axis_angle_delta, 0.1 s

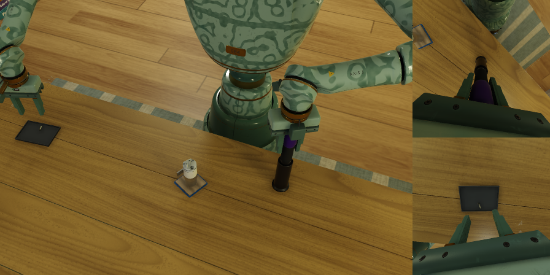R 452 -532 83, 0 0 -100, 33 -95 0, 50. L 388 221 167, 0 1 -100, -48 88 1, 35. Base. Camera 1075 285 989, -60 -25 -76, -37 93 -1

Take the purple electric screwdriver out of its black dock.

right position: 0.0 0.0 -0.3
left position: 0.0 0.1 0.6; rotation: -0.35 -0.93 -0.07 0.2; gripper: 2.5
